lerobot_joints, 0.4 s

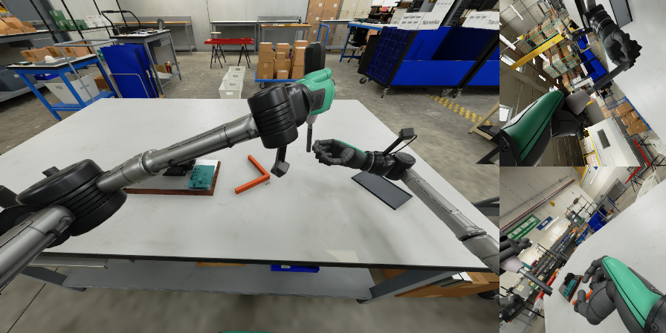R joints 46 45 -28 74 140 -66 0, 577 -179 125, -35 94 -2, 94 35 0, 6, tips 17 32 106, 18 62 108, 6 43 74, -10 40 66, -21 39 59. L joints 85 17 -67 110 8 -62 -21, 603 -104 287, 98 12 -17, -13 99 -4, 0, tips 15 -62 116, 21 -47 118, 4 -29 113, -9 -36 73, -23 -36 70. Torso joints 151. Base. Head 2 29. Camera 200 2 434, 73 2 -69, 3 -100 -1
{"right_j1.pos": 46.5, "right_j2.pos": 44.9, "right_j3.pos": -28.3, "right_j4.pos": 74.1, "right_j5.pos": 140.1, "right_j6.pos": -65.8, "right_j7.pos": 0.4, "right_grip.pos": 6, "right_thumb_x.pos": 17.1, "right_thumb_y.pos": 32.2, "right_thumb_z.pos": 106.4, "right_index_x.pos": 18.1, "right_index_y.pos": 62.2, "right_index_z.pos": 107.8, "right_middle_x.pos": 6.1, "right_middle_y.pos": 43.4, "right_middle_z.pos": 73.9, "right_ring_x.pos": -9.6, "right_ring_y.pos": 39.9, "right_ring_z.pos": 66.4, "right_little_x.pos": -20.8, "right_little_y.pos": 39.0, "right_little_z.pos": 59.5, "left_j1.pos": 85.4, "left_j2.pos": 17.4, "left_j3.pos": -67.0, "left_j4.pos": 110.4, "left_j5.pos": 8.0, "left_j6.pos": -62.4, "left_j7.pos": -21.0, "left_grip.pos": 0, "left_thumb_x.pos": 15.2, "left_thumb_y.pos": -62.1, "left_thumb_z.pos": 116.2, "left_index_x.pos": 21.4, "left_index_y.pos": -46.7, "left_index_z.pos": 118.2, "left_middle_x.pos": 3.6, "left_middle_y.pos": -28.6, "left_middle_z.pos": 112.6, "left_ring_x.pos": -9.2, "left_ring_y.pos": -35.7, "left_ring_z.pos": 72.6, "left_little_x.pos": -22.8, "left_little_y.pos": -35.7, "left_little_z.pos": 70.2, "t1.pos": 151.3, "forward.pos": 0.0, "left.pos": 0.0, "turn_left.pos": 0.0, "pan.pos": 1.5, "tilt.pos": 28.9}

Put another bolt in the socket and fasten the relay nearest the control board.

{"right_j1.pos": 53.9, "right_j2.pos": 48.8, "right_j3.pos": -31.0, "right_j4.pos": 69.1, "right_j5.pos": 130.6, "right_j6.pos": -72.8, "right_j7.pos": -4.1, "right_grip.pos": 6, "right_thumb_x.pos": 17.2, "right_thumb_y.pos": 32.0, "right_thumb_z.pos": 106.5, "right_index_x.pos": 17.3, "right_index_y.pos": 62.5, "right_index_z.pos": 107.7, "right_middle_x.pos": 6.1, "right_middle_y.pos": 43.3, "right_middle_z.pos": 74.0, "right_ring_x.pos": -9.6, "right_ring_y.pos": 39.9, "right_ring_z.pos": 66.0, "right_little_x.pos": -20.6, "right_little_y.pos": 38.9, "right_little_z.pos": 59.5, "left_j1.pos": 85.0, "left_j2.pos": 9.3, "left_j3.pos": -67.3, "left_j4.pos": 107.9, "left_j5.pos": -2.0, "left_j6.pos": -81.9, "left_j7.pos": -13.1, "left_grip.pos": 1, "left_thumb_x.pos": 27.1, "left_thumb_y.pos": -74.9, "left_thumb_z.pos": 107.5, "left_index_x.pos": 19.3, "left_index_y.pos": -35.5, "left_index_z.pos": 112.2, "left_middle_x.pos": 3.6, "left_middle_y.pos": -27.6, "left_middle_z.pos": 112.6, "left_ring_x.pos": -9.4, "left_ring_y.pos": -38.9, "left_ring_z.pos": 64.7, "left_little_x.pos": -21.2, "left_little_y.pos": -39.3, "left_little_z.pos": 59.4, "t1.pos": 151.5, "forward.pos": 0.0, "left.pos": -0.2, "turn_left.pos": 0.0, "pan.pos": 1.6, "tilt.pos": 28.9}
